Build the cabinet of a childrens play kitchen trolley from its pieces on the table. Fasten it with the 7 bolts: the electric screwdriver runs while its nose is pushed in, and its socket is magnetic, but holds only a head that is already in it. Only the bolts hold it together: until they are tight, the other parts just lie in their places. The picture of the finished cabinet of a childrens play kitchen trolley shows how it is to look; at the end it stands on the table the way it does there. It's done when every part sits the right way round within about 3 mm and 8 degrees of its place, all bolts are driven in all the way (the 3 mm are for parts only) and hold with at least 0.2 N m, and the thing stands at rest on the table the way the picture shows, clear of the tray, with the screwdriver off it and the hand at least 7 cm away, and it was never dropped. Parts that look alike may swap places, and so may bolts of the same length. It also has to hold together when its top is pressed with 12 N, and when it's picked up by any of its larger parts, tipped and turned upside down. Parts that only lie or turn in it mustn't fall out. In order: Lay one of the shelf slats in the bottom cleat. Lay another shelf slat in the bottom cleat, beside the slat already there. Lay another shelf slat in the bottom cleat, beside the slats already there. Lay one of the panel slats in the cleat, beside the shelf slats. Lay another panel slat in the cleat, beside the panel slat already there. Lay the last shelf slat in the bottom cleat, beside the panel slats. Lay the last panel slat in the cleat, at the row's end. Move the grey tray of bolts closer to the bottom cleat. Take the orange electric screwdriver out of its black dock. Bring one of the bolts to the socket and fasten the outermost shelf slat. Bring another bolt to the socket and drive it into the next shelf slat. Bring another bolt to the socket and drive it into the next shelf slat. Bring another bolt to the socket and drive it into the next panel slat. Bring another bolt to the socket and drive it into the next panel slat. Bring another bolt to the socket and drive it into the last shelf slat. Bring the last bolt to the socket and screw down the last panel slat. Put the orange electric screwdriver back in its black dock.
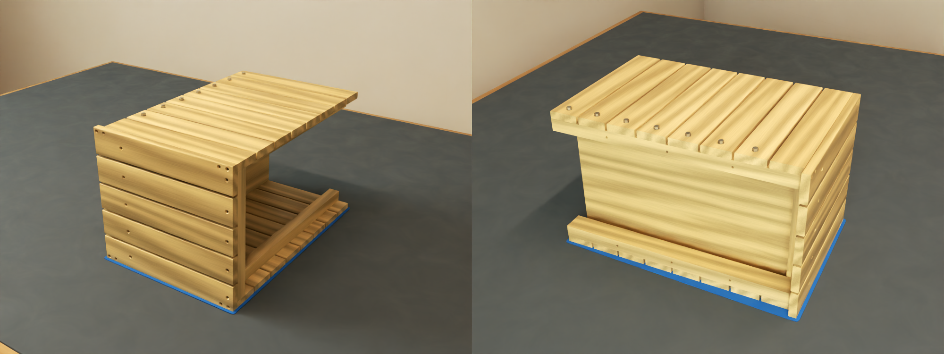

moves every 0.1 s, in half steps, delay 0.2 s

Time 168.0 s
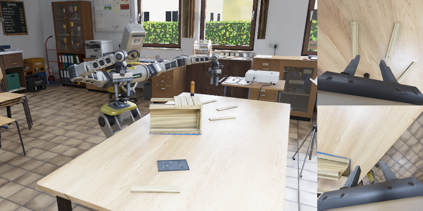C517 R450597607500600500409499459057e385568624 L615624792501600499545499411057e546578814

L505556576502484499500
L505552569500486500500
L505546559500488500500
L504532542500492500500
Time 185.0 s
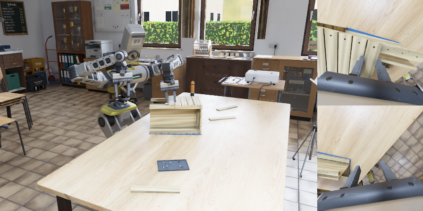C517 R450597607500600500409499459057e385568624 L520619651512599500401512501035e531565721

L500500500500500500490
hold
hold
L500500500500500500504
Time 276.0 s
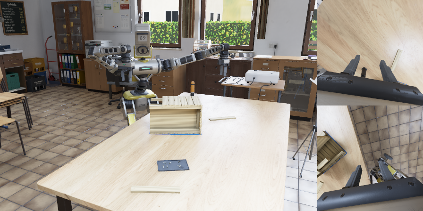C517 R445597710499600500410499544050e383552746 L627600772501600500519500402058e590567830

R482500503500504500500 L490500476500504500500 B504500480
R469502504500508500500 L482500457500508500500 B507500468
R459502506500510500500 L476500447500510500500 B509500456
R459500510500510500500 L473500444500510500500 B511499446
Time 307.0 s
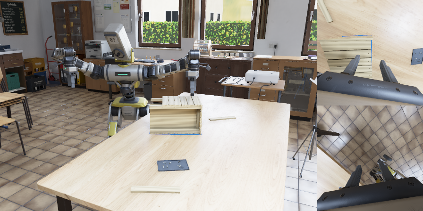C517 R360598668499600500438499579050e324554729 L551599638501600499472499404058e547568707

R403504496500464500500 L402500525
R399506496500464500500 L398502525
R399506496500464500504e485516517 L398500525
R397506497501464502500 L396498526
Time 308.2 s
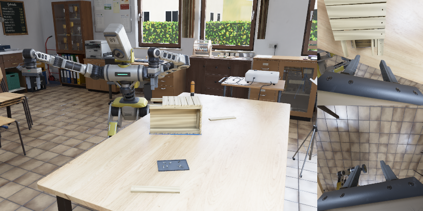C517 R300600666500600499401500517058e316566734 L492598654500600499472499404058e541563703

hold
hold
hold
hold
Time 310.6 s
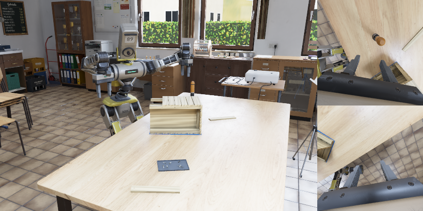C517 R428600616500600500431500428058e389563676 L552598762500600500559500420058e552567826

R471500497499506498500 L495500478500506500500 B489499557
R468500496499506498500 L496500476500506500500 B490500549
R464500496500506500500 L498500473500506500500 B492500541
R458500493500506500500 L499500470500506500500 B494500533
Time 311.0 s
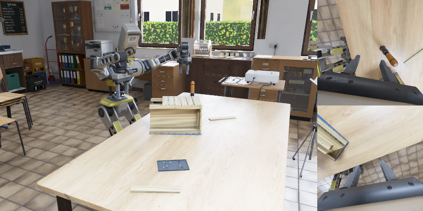C517 R451600621501600499443500418058e403564673 L551598784500600500571500430058e539566850

R455502490500508500500 L497500467500508500500 B495500524
R451502490500508500500 L496500465500508500500 B497500514
R449500493500508500500e460498502 L498500464500508500500
R453500491500508500500 L498500464500508500500
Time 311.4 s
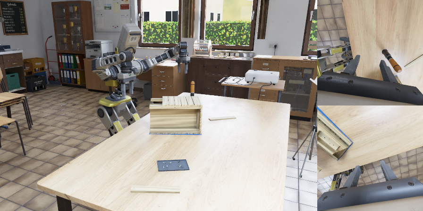C517 R455600623501600499446500416058e405564672 L549598790500600500573500432058e532564858

R465500495500506500500 L499500472500506500500
R480500498 L498500486
hold
R498500501
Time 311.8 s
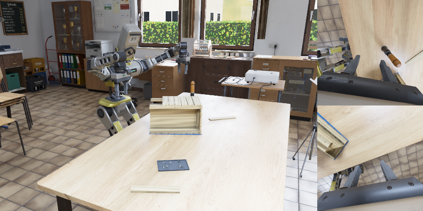C517 R447600622501600499442500418058e398565672 L548598784500600500570500429058e533562853

R498500501 L500500500
hold
hold
hold
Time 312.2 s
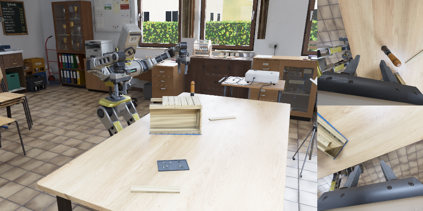C517 R446600622501600499442499418058e397565672 L548598784500600500570500429058e533562852

R500500500
B500500501
R504500500 L500500504 B501500506
R516500502500498500500 L501500513500498500500 B503500514
R533500506500494500500 L503500523500494500500 B504500522
R542500507500492500500 L503502529500492500500 B505500530
R542500508500492500500 L500500530500494500500 B507500538
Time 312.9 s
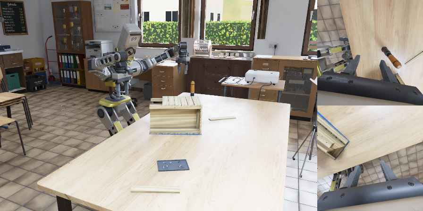C517 R451600622501600499444500417058e401565672 L549598787500600500572500431058e532563855

R541500511500494500500 L500500530500494500500 B508500546
R541500511500494500500 L499500529500492500500 B509501552
R538498513500494500500 L497500529500492500500 B510501558
R534500514500494500500 L496500528500494500500 B511501564
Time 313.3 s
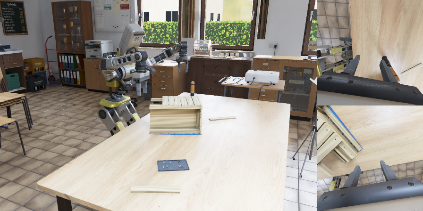C517 R481600627501600499459500409058e425564669 L551598805500600500582499443058e525564870

R531502513498494501500 L495500524500496500500 B512501569
R527500513498494501500 L493500520500496500500 B513501573
R523498514500496500500 L493500516500496500500 B514501577
R519500514499496498500 L495500513501496502500 B514501580
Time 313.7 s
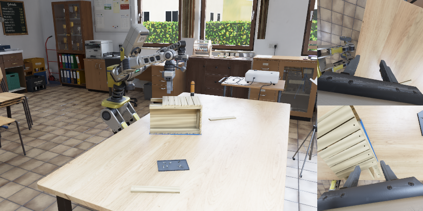C517 R523600643501600499481500402058e459563673 L549598833501600499593499464058e510566890

R513500512 L494500511501496502500 B514501582
R511500511500498500500 L493500509 B514501583
R508500508 L494500507500498500500 B515501583
B515501583
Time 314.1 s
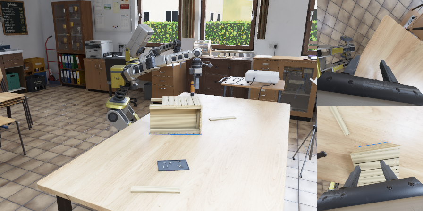C517 R565600671501600499508499400058e495563684 L540598861500600500600500491058e489567906

B514501582
R497498497 L501498497 B514501579
R495498493 L505498496500502500500 B513501576
R495500487500502500500 L508500494 B513501572
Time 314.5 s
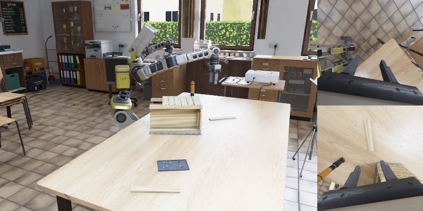C517 R598600708501600500533500406058e527563704 L524598885500600500599500517058e464568916

R493500483 L510500494500504500500 B512501568
R493500479502504499500 L512500493 B511500563
R492500475502504499500 L516500491500504500500 B510500557
R492500471499506498500 L518500491500506500500 B509500551
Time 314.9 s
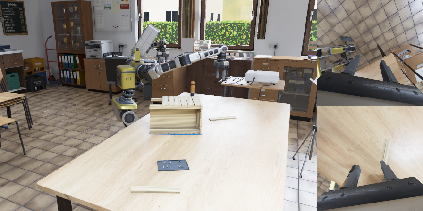C517 R616600743501600500552500415058e549563724 L509598901500600499593500536058e443567919

R492500469499506498500 L521500489500506500500 B508501544
R493500466500506500500 L522500491500506500500 B506501537
R493500462501506502500 L526500489502506499500 B505500529
R493500457500506500500 L528500489502506499500 B503500521
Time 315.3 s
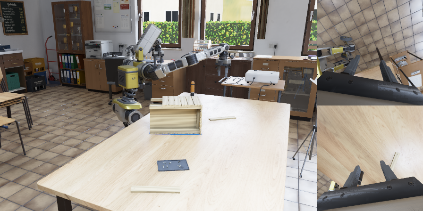C517 R625600766502600500562499421058e561563736 L499598910500600499588500547058e430566918

R494500455500508500500 L530500488500506500500 B502500512
R492500454500508500500 L530500488500508500500
R491500458500506500500 L528500489500508500500
R495502467500504500500 L522500491500506500500
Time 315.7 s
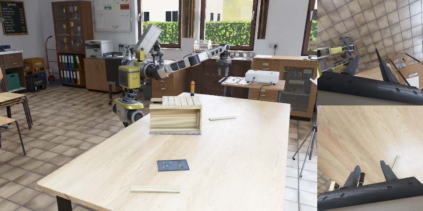C517 R626600769501600500563499422058e564564737 L498598911501600500587500549058e429564917

R498498484500504500500 L511500495
hold
R500500500
L500500500
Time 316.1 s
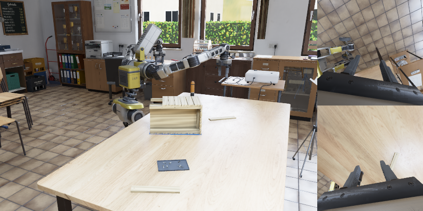C517 R625600762502600500560499420058e562566731 L502598909500600500589500545058e433563916

R500500500
hold
hold
R500500500
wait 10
R501502497
R500508489500502500500
R502518478500506500500
R504532457500510500500
R503546440500512500500
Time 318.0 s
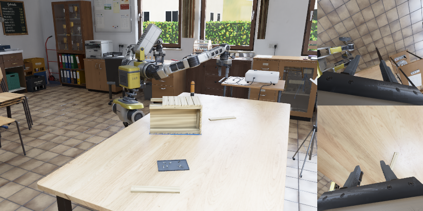C517 R625601762501600500559499419058e562566731 L502598910501600500589500545058e433563916

R503558428500514500500
R503564423500516500500
R504566420501518502500
R504566420501518502500
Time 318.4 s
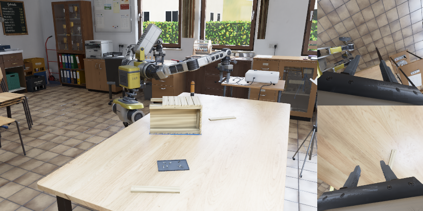C517 R626610750502600500552499415058e560572723 L502598909501600500589500545058e433563916

R507566422500518500500
R509566421498518501500
R507564422498518501500
R504562425500518500500
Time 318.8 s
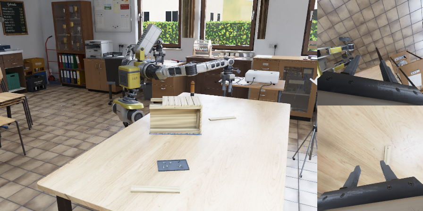C517 R627624733501600501540500408058e557579715 L502598909501600500589500545058e433563916

R503558429499516498500
R505552438499514498500
R506536456500508500500
R503522475500506500500
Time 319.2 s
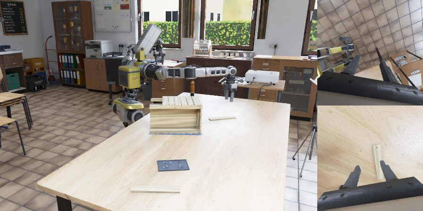C517 R628638716500600500528500404058e556584712 L502598909501600500589500545058e433563916

R500508489
R500502496
hold
hold
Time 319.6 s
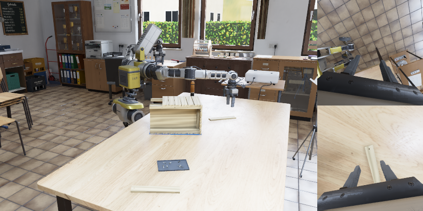C517 R629643710500600500523500403058e556585712 L502598909501600500589500545058e433563916

hold
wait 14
R500504500
R498510501
R497522499500500500503
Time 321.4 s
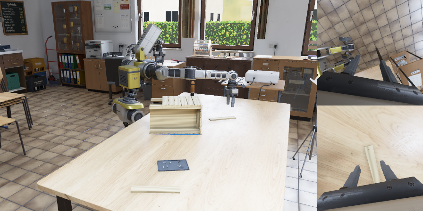C517 R629643710501600500523500403058e556585712 L502598909501600500589500545058e433563916

R495534498
R492548497500498500494
R492556497
R492558497
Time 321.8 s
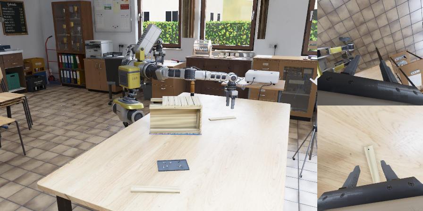C517 R628648709501600500523500403061e556587712 L502598909501600500589500545058e433563916

R492554497
R495546498
R499534498
R502524499
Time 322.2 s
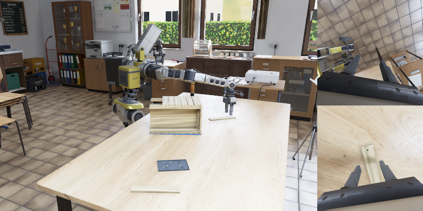C517 R627660709501600500524500403055e555590711 L502598909501600500589500545058e433563916

R502514499
R500508500
hold
hold
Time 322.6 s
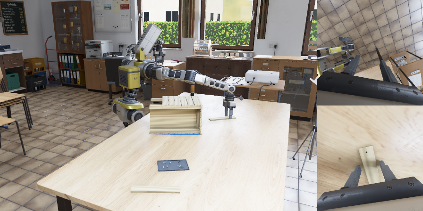C517 R627666709501600500524500403055e557591713 L502598909501600500589500545058e433563916

hold
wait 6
R500500500500500500460
R500500500500500500460
R500500500500500500463
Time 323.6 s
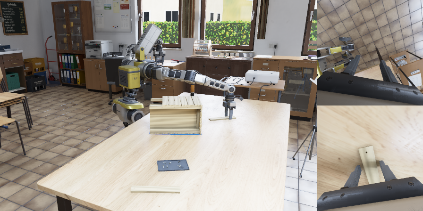C517 R627666709501600500524500403055e557591713 L502598909501600500589500545058e433563916

hold
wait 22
R500496500
R502490499
R502480504500502500500
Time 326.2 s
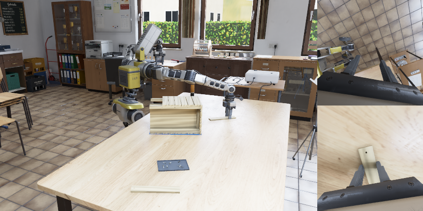C517 R627666709501600500524500403036e557591713 L502598909501600500589500545058e433563916

R499468509500504500500
R496456521502510499500
R494446537502516499500
R492442553502522499500
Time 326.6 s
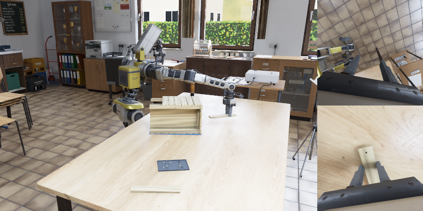C517 R627661710501600500521500402036e556590711 L503598909501600500589500545058e433563916

R491440567504526498500
R490438569506528498500
R491436568506530500500
R491438567504530500500
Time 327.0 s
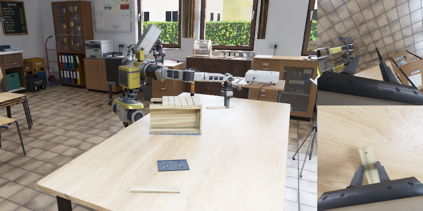C517 R625648722503600502504502400036e552588708 L502598909500600500589500545058e433563916

R490440569504530498500
R488438572506530498500
R488438572506530500500
R488438572504530500500
